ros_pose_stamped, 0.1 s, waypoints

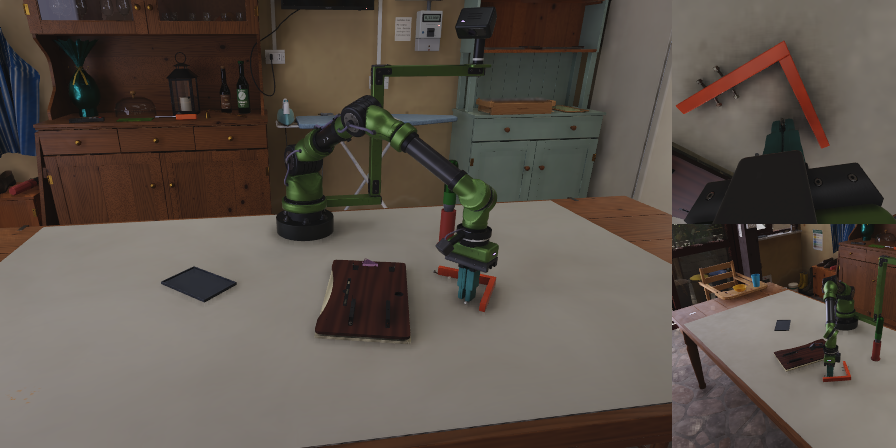R 448 313 13, 0 0 -100, 79 61 1, 6. Camera 1257 -93 507, -92 14 -36, 15 99 0
pose: {position: {x: 0.4482, y: 0.3131, z: 0.0128}, orientation: {x: 0.440, y: 0.898, z: 0.002, w: 0.002}}
gripper: {position: 0.0060}

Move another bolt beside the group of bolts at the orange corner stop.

pose: {position: {x: 0.4449, y: 0.3124, z: 0.0271}, orientation: {x: 0.440, y: 0.898, z: 0.002, w: 0.002}}
gripper: {position: 0.0036}
